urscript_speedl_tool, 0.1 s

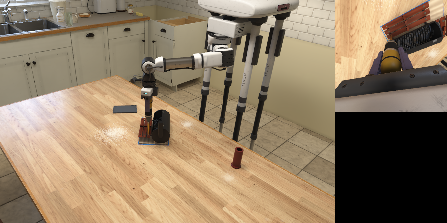R -70 684 1224, 0 100 0, 22 0 97, 36. Base. Camera 891, 2 50 87, 100 -4 0

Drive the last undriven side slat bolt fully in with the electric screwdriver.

speedl(in_tool([-0.010, -0.002, 0.000, 0.00, 0.00, 0.00]), a=5)
rq_move(255)
set_base([0.000, 0.000, 0.00])
